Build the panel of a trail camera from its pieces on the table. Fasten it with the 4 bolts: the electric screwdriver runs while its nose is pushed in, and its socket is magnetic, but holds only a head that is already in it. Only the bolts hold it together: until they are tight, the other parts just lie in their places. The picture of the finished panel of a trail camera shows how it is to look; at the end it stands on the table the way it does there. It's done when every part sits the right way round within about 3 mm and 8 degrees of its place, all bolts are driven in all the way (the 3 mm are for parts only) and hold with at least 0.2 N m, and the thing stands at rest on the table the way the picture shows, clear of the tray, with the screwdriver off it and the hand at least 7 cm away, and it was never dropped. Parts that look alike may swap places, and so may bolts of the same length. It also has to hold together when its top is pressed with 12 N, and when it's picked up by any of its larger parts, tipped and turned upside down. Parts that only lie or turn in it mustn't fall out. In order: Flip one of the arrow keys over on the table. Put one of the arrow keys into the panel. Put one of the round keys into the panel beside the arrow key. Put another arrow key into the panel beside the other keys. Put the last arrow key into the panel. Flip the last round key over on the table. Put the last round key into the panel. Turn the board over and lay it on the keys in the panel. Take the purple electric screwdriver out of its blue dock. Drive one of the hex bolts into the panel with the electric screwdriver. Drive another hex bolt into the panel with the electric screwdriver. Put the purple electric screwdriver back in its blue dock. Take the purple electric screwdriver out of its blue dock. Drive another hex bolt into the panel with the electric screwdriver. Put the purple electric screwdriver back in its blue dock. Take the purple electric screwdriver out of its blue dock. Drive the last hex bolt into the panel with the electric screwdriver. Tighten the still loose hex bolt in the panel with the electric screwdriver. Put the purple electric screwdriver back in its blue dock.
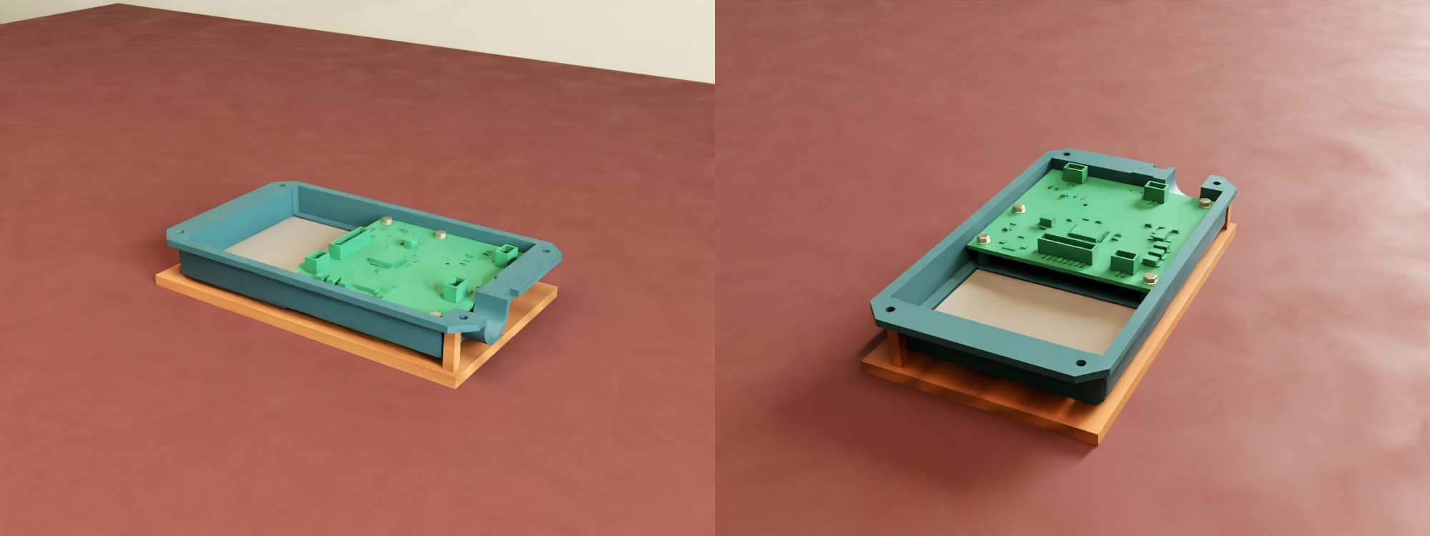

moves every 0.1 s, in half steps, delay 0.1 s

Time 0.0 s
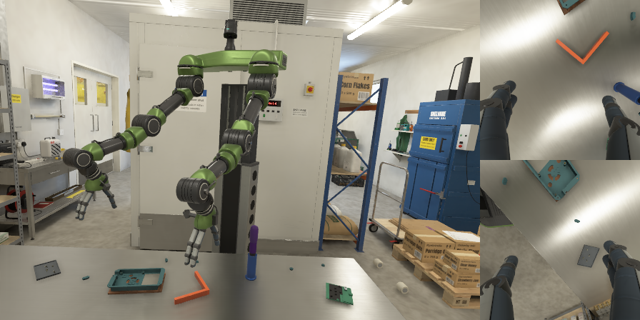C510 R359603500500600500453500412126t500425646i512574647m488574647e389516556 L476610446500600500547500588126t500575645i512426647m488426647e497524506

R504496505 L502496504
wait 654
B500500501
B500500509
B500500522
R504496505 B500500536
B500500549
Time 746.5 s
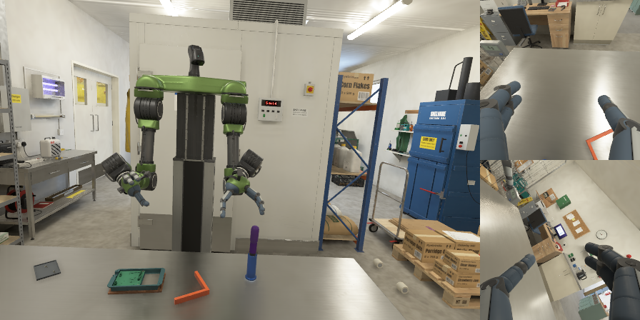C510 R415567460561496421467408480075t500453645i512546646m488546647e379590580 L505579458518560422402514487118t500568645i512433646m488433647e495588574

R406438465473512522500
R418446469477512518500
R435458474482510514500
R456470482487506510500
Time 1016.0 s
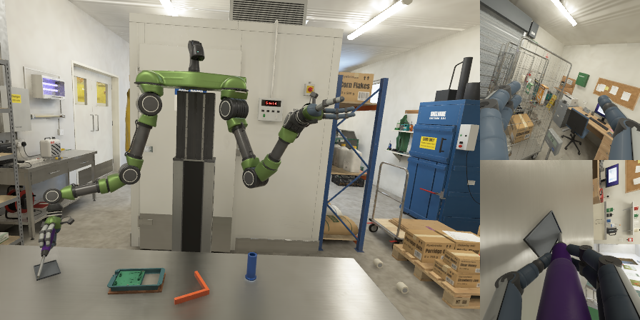C510 R300649506531548418507413451018t500482645i512518646m488517646e358582581 L589485478579477443439475425118t500568645i512433646m488433647e522572560

R501498498
R500498497
R500498497504506491500
R501498498508514479500
R501498498511520468500
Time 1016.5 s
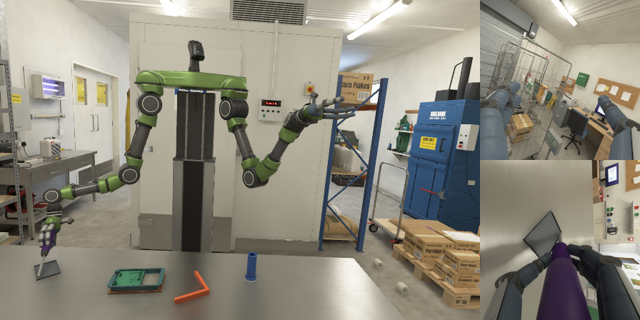C510 R300649505531549418504413450018t500482645i512518646m488517646e357582580 L589485478579477443439475425118t500568645i512433646m488433647e522572560

R501498498513522462500
R501498498514520465500
R501500498512516471500
R500500497504506488500
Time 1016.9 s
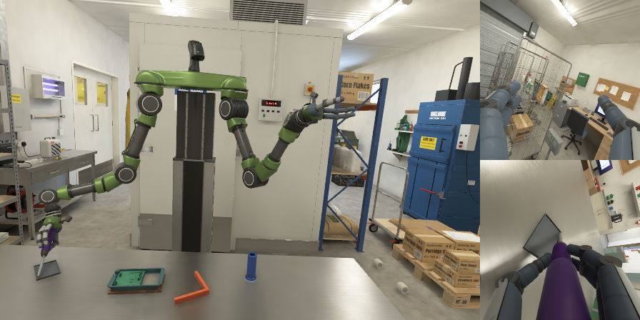C510 R300648505531549418482418445018t500482645i512518646m488517646e353581579 L589485478579477443439475425118t500568645i512433646m488433647e522572560

R500500497499496504500
R498500499496492512500
R500500497
R500500497502502494500
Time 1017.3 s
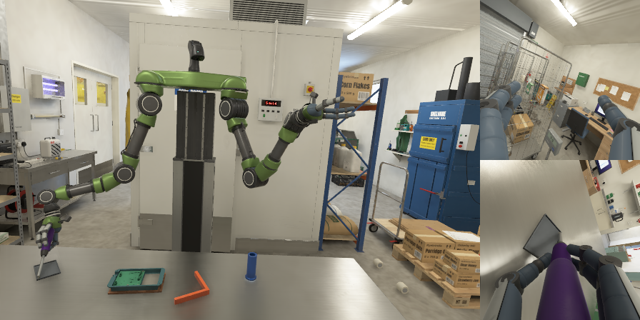C510 R300649505532549419483418445018t500482645i512518646m488517646e352580578 L589485478579477443439475425118t500568645i512433646m488433647e522572560

R500500497508510479500
R497498498514518468500
R497498498516522462500
R500498497516522462500
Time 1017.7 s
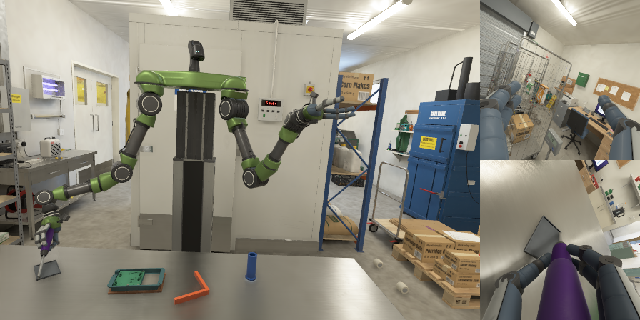C510 R299649505533549419471424442018t500482645i512518646m488517646e349579577 L589485478579477443439475425118t500568645i512433646m488433647e522572560

R501498498514520468500
R501498498508510483500i500476489
R501498498500500503500
R500498497494494511500
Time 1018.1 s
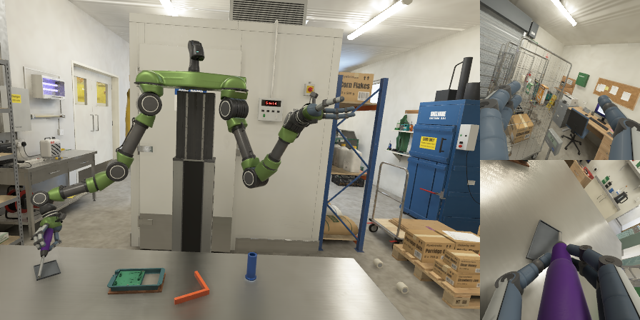C510 R299649505534549420455433441018t500482645i512518646m488517646e344577575 L589485478579477443439475425118t500568645i512433646m488433647e522572560

R501498498496496509500
R500498500501504496500
R500498500509514482500
R501498498513520470500
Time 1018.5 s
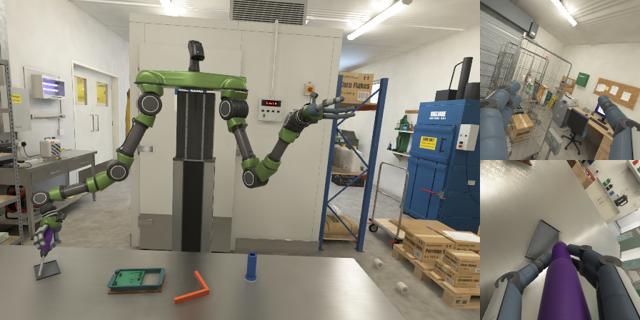C510 R299649505534549420457432441018t500482645i512518646m488517646e345577575 L589485478579477443439475425118t500568645i512433646m488433647e522572560

R501498498515524464500
R501498498515524464500
R500498500514522468500m500475488
R498496499506512485500
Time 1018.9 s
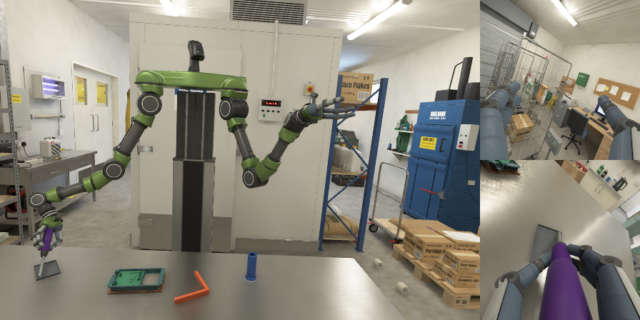C510 R300649505534550420438447442018t500482645i512518646m488517646e341575573 L589485478579477443439475425118t500568645i512433646m488433647e522572560

R500496500499500502500
R500496500494496511500
R500498500
R500498500501504496500
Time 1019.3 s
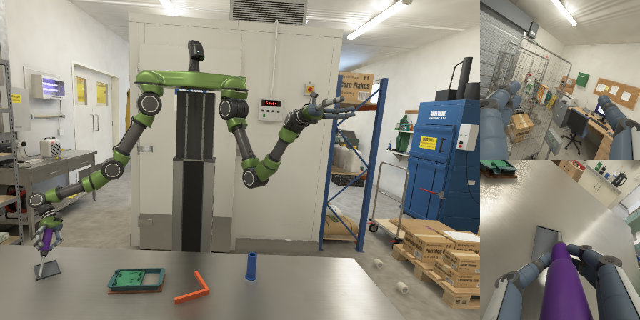C510 R300649505534550420437449442018t500482645i512518646m488517646e340575573 L589485478579477443439475425118t500568645i512433646m488433647e522572560

R500498500507514480500
R498496499513520470500
R498496499515524464500
R498496499515524464500
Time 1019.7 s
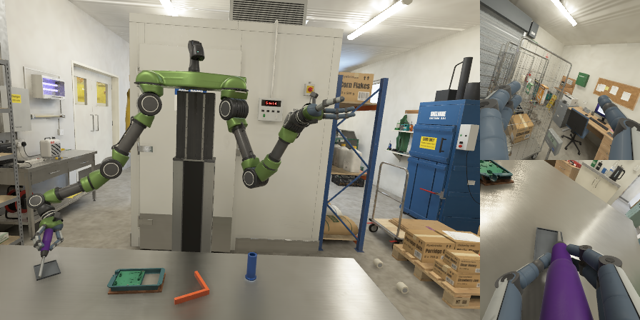C510 R300649505534550420428458444018t500482645i512518646m488517646e338574572 L589485478579477443439475425118t500568645i512433646m488433647e522572560

R500496500512522467500
R499496502505510486500
R499498502496496509500
R499498502488486529500
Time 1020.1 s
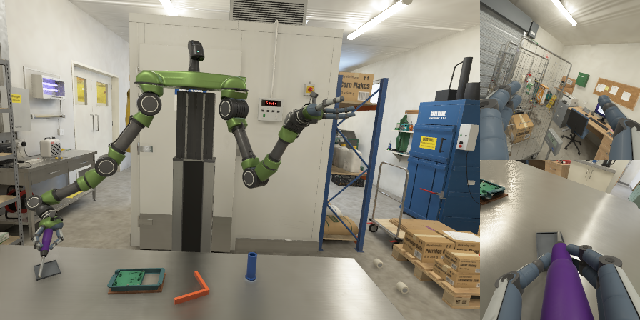C510 R300648505534550420419473449018t500482645i512518646m488517646e333571571 L589485478579477443439475425118t500568645i512433646m488433647e522572560

R500498500485480536500
R500498500484480538500
R500498500485482534500
R500498500489486524500
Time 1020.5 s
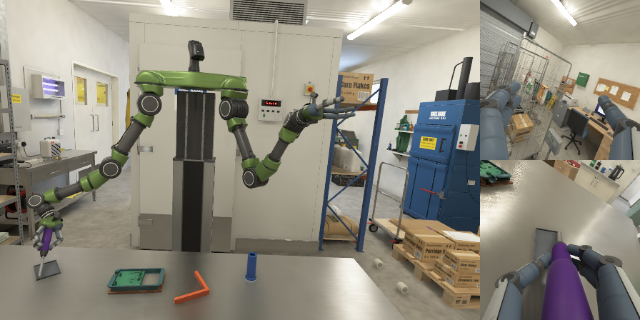C510 R299648504534549420431455443018t500482645i512518646m488517646e337573572 L589485478579477443439475425118t500568645i512433646m488433647e522572560

R500496500
R500494503
R502494507
R499492514
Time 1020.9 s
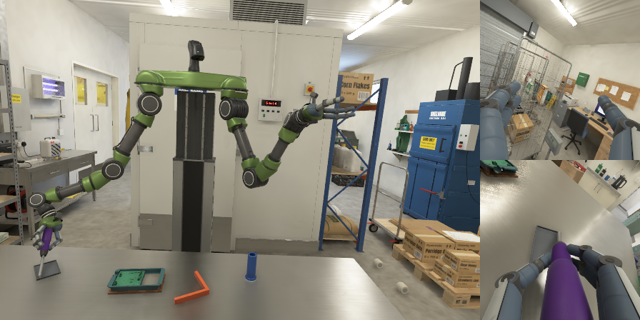C510 R299648504534549420438447442018t500482645i512518646m488517646e340575573 L589485478579477443439475425118t500568645i512433646m488433647e522572560

R496490522499502502500
R488488529499500502500
R483484532498498503500
R483480530
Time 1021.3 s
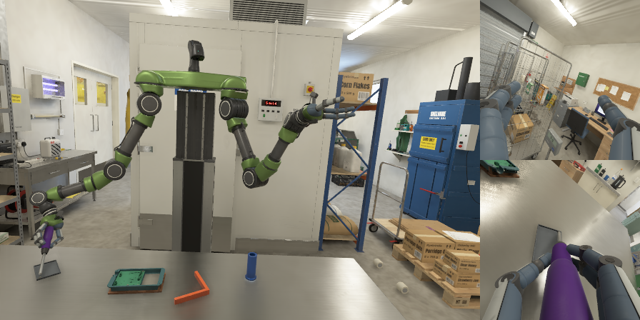C510 R298647508533549419438447442018t500482645i512518646m488517646e342576575 L589485478579477443439475425118t500568645i512433646m488433647e522572560

R489476522
R496480512
hold
hold
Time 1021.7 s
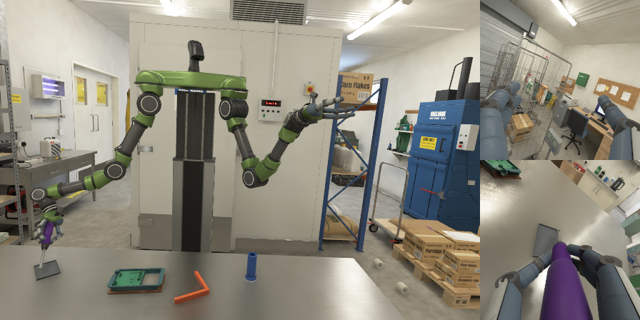C510 R297644511533549419439446442018t500482645i512518646m488517646e342576576 L589485478579477443439475425118t500568645i512433646m488433647e522572560

hold
hold
hold
hold
hold
hold
hold
hold
hold
hold
hold
hold
hold
hold
hold
hold
hold
hold
hold
hold
hold
hold
hold
hold
hold
hold
hold
hold
hold
hold
hold
hold
hold
hold
hold
hold
hold
hold
hold
hold
hold
hold
hold
hold
hold
hold
hold
hold
hold
hold
hold
hold
hold
Ri500476490
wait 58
R500492503 L502494504
R500480503e498482499 L502482504e500482500
R500462503e498462499 L502464504e500464500
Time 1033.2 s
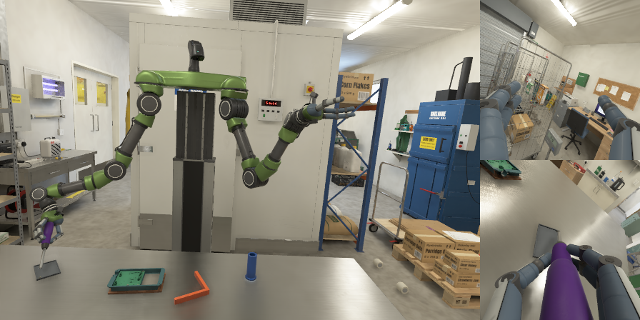C510 R297644511533549419439446442018t500482645i512518646m488517646e342576576 L589485478579477443439475425118t500568645i512433646m488433647e522572560

R502444501e497440498 L502446504e497444500
R500430503e497428498 L502432504e497432500
R500420503e498420499 L502422504e497422500
R500416503502500501500e498412499 L500418503e496416502
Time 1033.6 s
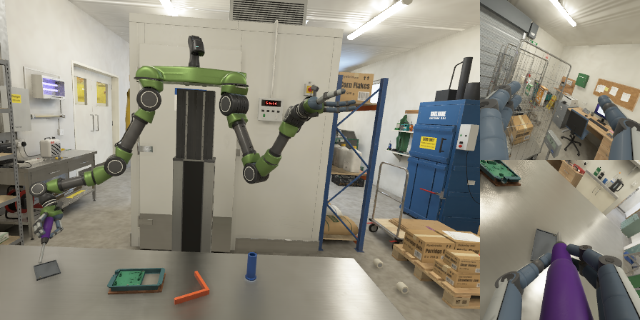C510 R296636511533549419439446442018t500482645i512518646m488517646e342569576 L589477478579477443439475425118t500568645i512433646m488433647e522565560

R503418502e497408498 L500422503e494416505
R503426502e497410498 L500428503e490420510
R503440502e495416496 L502442504e489430512
R503458502e494430498 L502458504e486446515
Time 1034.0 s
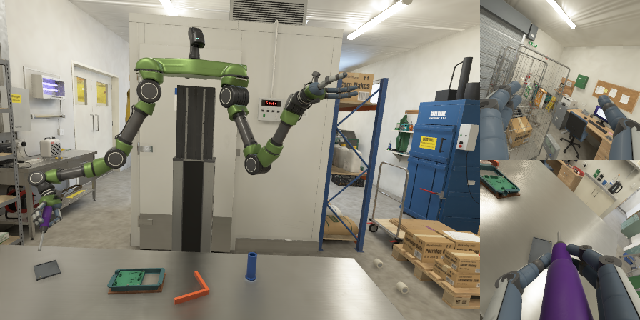C510 R296623511534550420439446441018t500482645i512518646m488517646e342560577 L589465478579477443439475425118t500568645i512433646m488433647e523554558

hold
hold
R500496503
hold
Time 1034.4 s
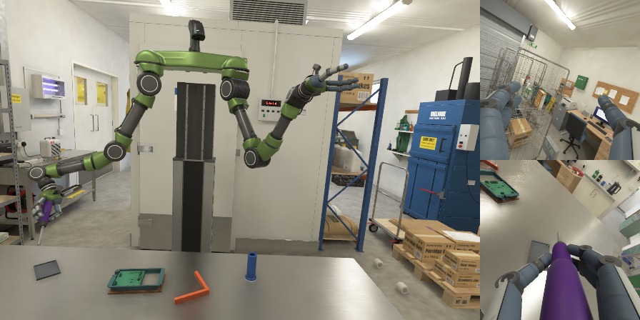C510 R297619511533550420439446441018t500482645i512518646m488517646e342552576 L589460478579477443439475425118t500568645i512433646m488433647e522547560

hold
hold
hold
hold
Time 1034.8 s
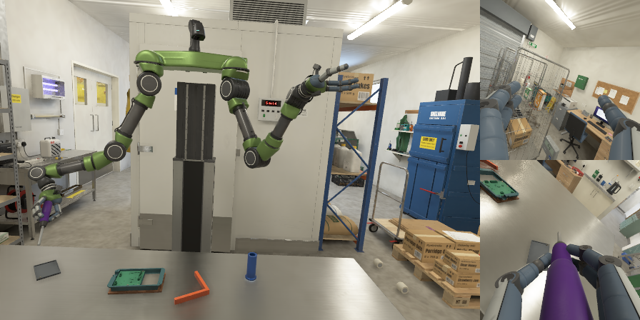C510 R296619511533550420439446441018t500482645i512518646m488517646e342552576 L589460478579477443439475425118t500568645i512433646m488433647e522547560

R503498502500502497500
R506500502499506494500
R512504504500514487500
R518510503500520480500
R526516505501530468500
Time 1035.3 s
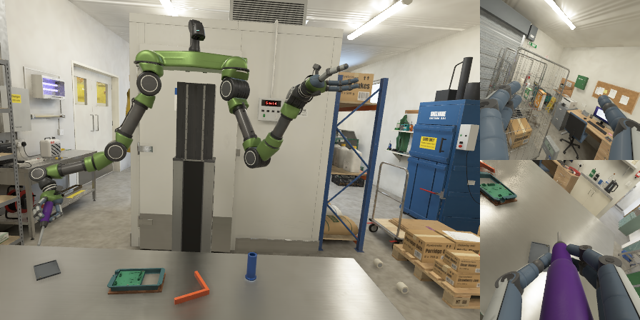C510 R297619511532548418435449444018t500482645i512518646m488517646e343552577 L589460478579477443439475425118t500568645i512433646m488433647e522547560

R534520505500538460500
R539526504500546453500
R541528506500550450500
R540530503500552447500e533508520
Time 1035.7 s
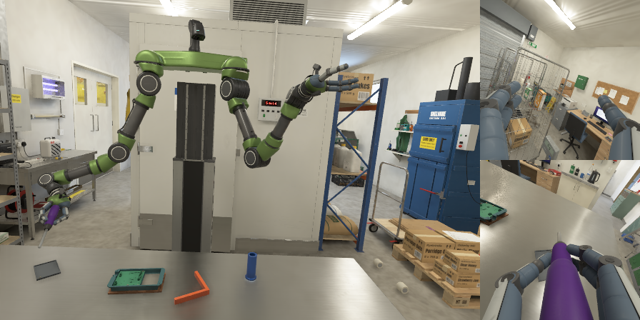C510 R302623511524543413415466460018t500482645i512518646m488517646e346554579 L589460478579477443439475425118t500568645i512433646m488433647e522547560

R542530504500552447500
R543528502500552447500
R542528504500552447500
R543528502500552447500
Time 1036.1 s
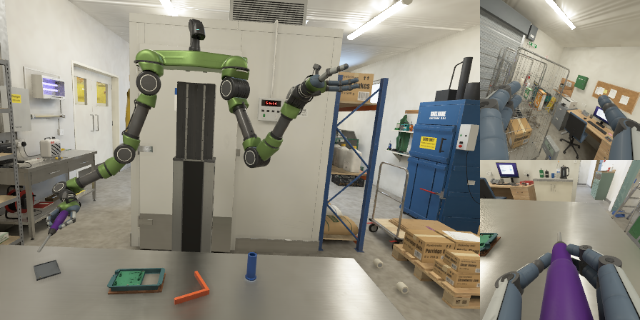C510 R309628511509538408401494488018t500482644i512518646m488517646e352555582 L589460478579477443439475425118t500568645i512433646m488433647e522547560

R543528502500552447500
R543528502500552447500
R542528501500552447500
R542528501500552447500
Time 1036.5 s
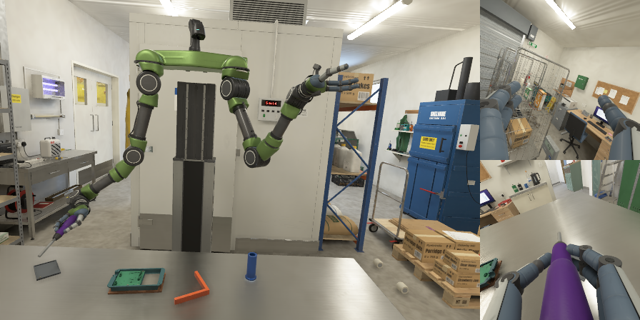C510 R315633511493538408404524517018t500482644i512518646m488517646e362558586 L589460478579477443439475425118t500568645i512433646m488433647e522547560

R542526501500552447500
R544526501500552447500
R544526501500552447500
R543526500500550450500
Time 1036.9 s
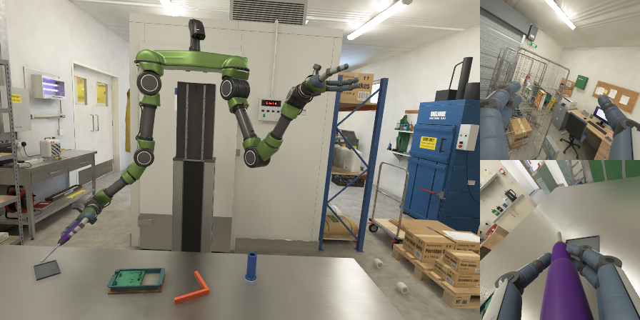C510 R322638510479543412425550543018t500482644i512518646m488517646e373560589 L589460478579477443439475425118t500568645i512433646m488433647e522547560

R540526500500546453500
R533526502500540460500
R526524502500532467500
R518518503498522479500
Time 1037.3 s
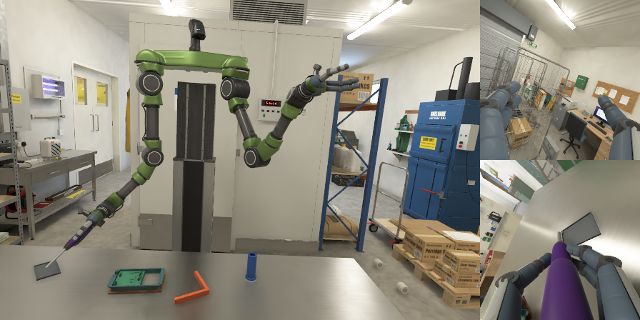C510 R328643510469551419453565559018t500482644i512518646m488517646e383560594 L589460478579477443439475425118t500568645i512433646m488433647e522547560

R510514503500514487500
hold
R502502501
hold
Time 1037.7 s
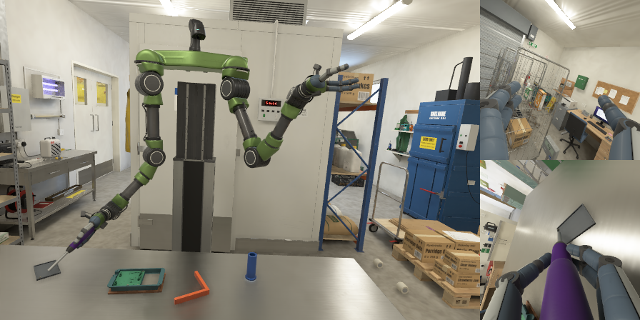C510 R329645510467553422463569563018t500482644i512518646m488517646e385560596 L589460478579477443439475425118t500568645i512433646m488433647e522547560

hold
R499498502
hold
hold
hold
hold
hold
hold
hold
hold
hold
hold
hold
hold
hold
hold
hold
hold
hold
hold
hold
hold
hold
hold
hold
hold
hold
hold
hold
hold
hold
hold
hold
hold
hold
hold
hold
hold
hold
hold
hold
hold
hold
hold
hold
hold
hold
hold
hold
hold
hold
Ri500476489
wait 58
R496500499
R491502496500498497500
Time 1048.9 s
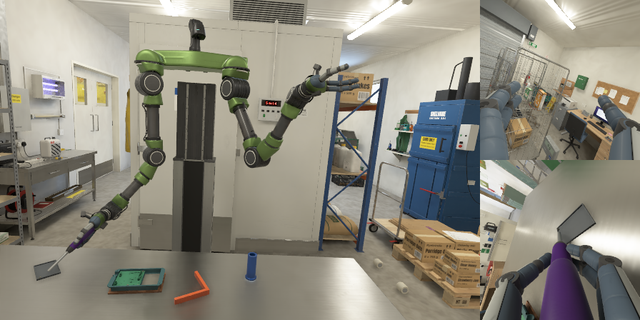C510 R329645510467553422463569563018t500482644i512518646m488517646e385560596 L589460478579477443439475425118t500568645i512433646m488433647e522547560

R484506491500496497500
R480510487500494497500
R481512486500496497500
R484512485
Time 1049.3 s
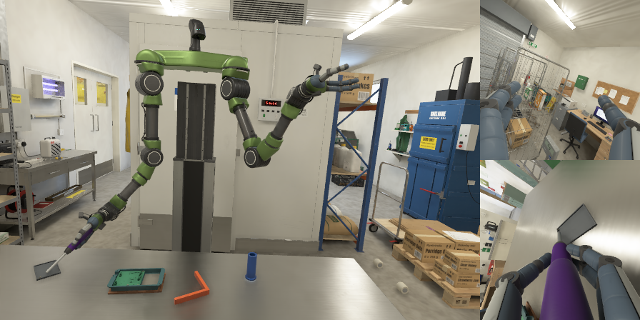C510 R328646509469553421463569562018t500482644i512518646m488517646e381560593 L589460478579477443439475425118t500568645i512433646m488433647e522547560

R490508487
R493504490
R496502492
R499502494
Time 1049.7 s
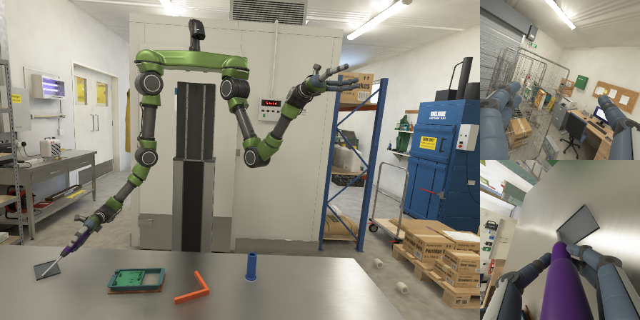C510 R325648506470553421463570561018t500482644i512518646m488517646e376560590 L589460478579477443439475425118t500568645i512433646m488433647e522547560

R501500496
R501498496
R501498496
hold
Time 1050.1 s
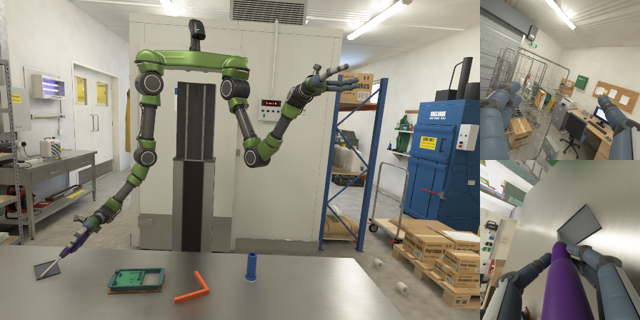C510 R325648505470553421463570561018t500482644i512518646m488517646e375560589 L589460478579477443439475425118t500568645i512433646m488433647e522547560

hold
hold
hold
hold
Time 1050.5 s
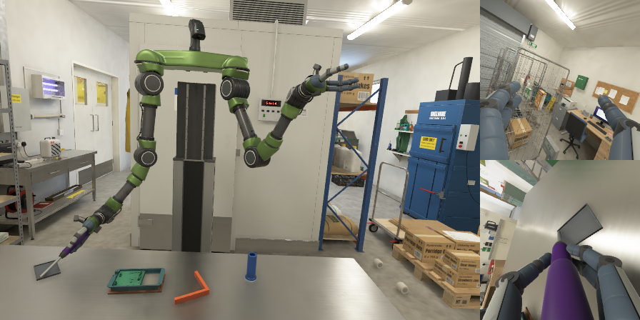C510 R326648505469553421463570561018t500482644i512518646m488517646e375560589 L589460478579477443439475425118t500568645i512433646m488433647e522547560

hold
R500500500501498498500
R498498499500496500500
R498498499502492507500
R498498499508486519500
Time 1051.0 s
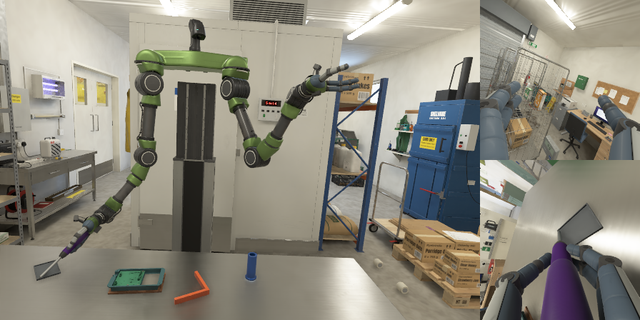C510 R326648505470553421462569561018t500482644i512518646m488517646e375560589 L589460478579477443439475425118t500568645i512433646m488433647e522547560

R498498499513480530500
R500498500515476536500
R501500498514478535500
R504500498513482530500
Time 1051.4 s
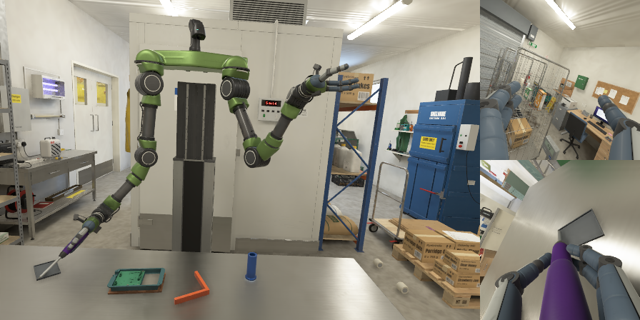C510 R326648504469554422446558561018t500482644i512518646m488517646e376560589 L589460478579477443439475425118t500568645i512433646m488433647e522547560

R505500496507494518500
R506500495500506500500
R506500495496512492500
R506500495496510492500
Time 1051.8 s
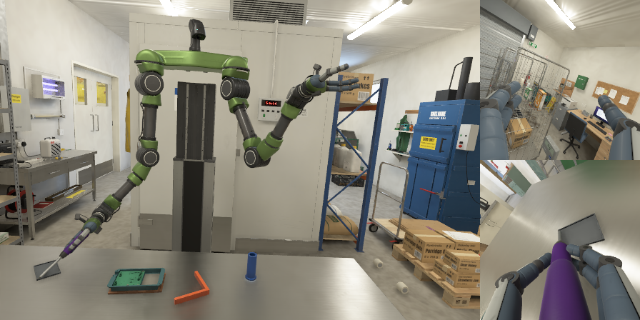C510 R327648504466554423440551562018t500482644i512518646m488517646e378560591 L589460478579477443439475425118t500568645i512433646m488433647e522547560

R506500495502502504500
R508500496510494517500
R507500498516486529500
R507500498520482537500
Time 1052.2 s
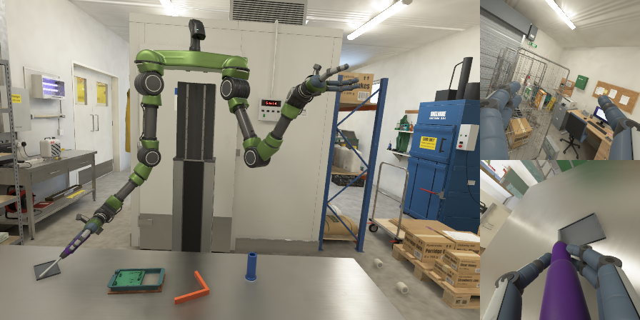C510 R328648503463554424438546563018t500482644i512518646m488517646e380560592 L589460478579477443439475425118t500568645i512433646m488433647e522547560

R504500498520480537500
R503500500519480534500
R501498498510488520500
R500498500500498500500
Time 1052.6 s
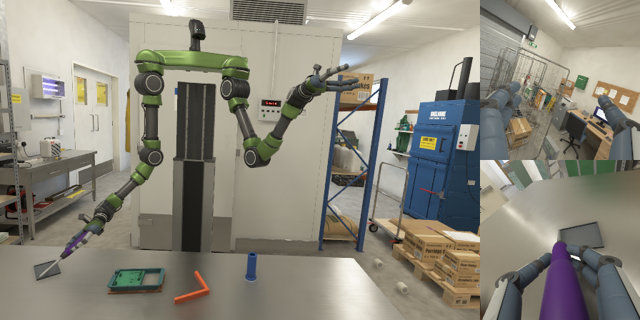C510 R329648503460554426425527561018t500482644i512518646m488517646e381560594 L589460478579477443439475425118t500568645i512433646m488433647e522547560

R500498500496504489500
hold
R500498500502498501500
R500500500508488516500
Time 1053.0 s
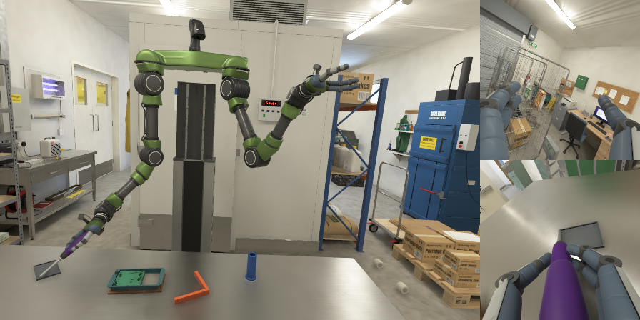C510 R329648503460554426427530561018t500482645i512518646m488517646e382560594 L589460478579477443439475425118t500568645i512433646m488433647e522547560

R500500500514482528500
R500500500519476534500
R498500499519476534500
R497500500518478533500
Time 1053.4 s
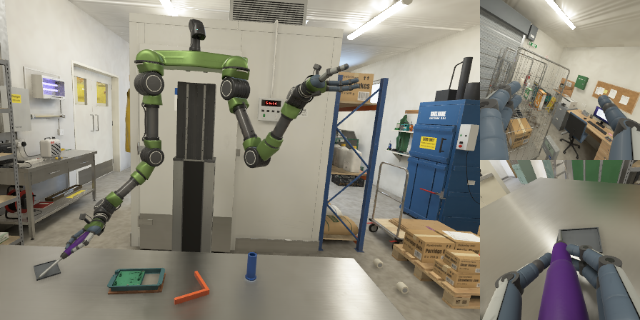C510 R329648503459554426418514556018t500482645i512518646m488517646e382560595 L589460478579477443439475425118t500568645i512433646m488433647e522547560

R497500500510486520500
R497498500500498500500
R498498499496504489500
hold
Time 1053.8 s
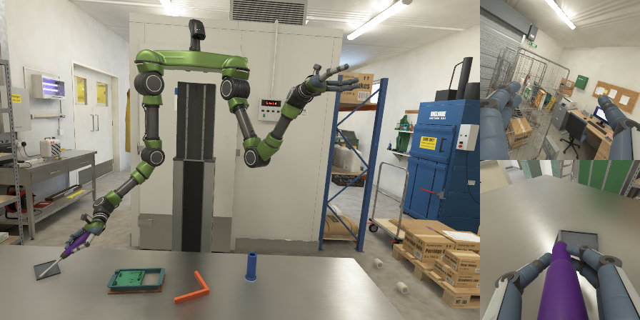C510 R329649503458554427415504552018t500482645i512518646m488517646e383560595 L589460478579477443439475425118t500568645i512433646m488433647e522547560

R498498499500498503500
R497498500508488516500
R497498500514480528500
R497498500518476533500
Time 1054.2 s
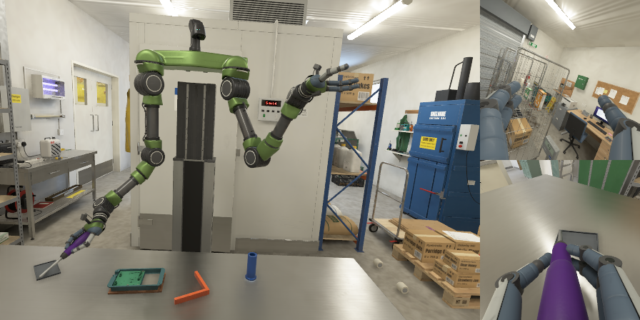C510 R329648503458553427413501550018t500482645i512518646m488517646e383560595 L589460478579477443439475425118t500568645i512433646m488433647e522547560

R497500500519476534500
R497498500516478532500i500477490
R498498499510488517500
R498498499498502496500
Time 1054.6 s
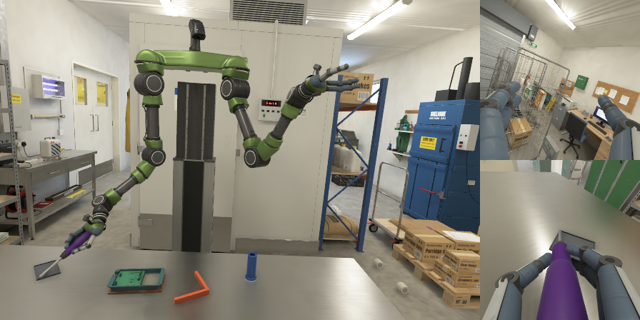C510 R329648503457553427410480538018t500482645i512518646m488517646e384560596 L589460478579477443439475425118t500568645i512433646m488433647e522547560

R498498499487514478500
R498498499482520467500
R497496500479522464500
R497496500481520466500
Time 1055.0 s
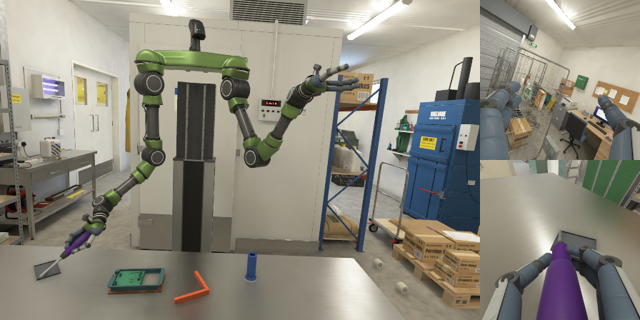C510 R329648503458553427411491545018t500482645i512518646m488517646e384560596 L589460478579477443439475425118t500568645i512433646m488433647e522547560

R497498500485516474500
R497498500
R496496502
R496494505
